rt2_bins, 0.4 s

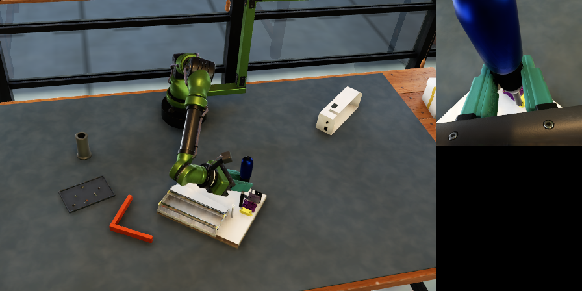R 500 79 145, -15 86 -48, 98 17 0, 30. Camera 1477 -307 1243, -70 21 -68, 23 97 7

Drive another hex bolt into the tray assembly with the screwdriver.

0 127 128 122 128 128 128 202
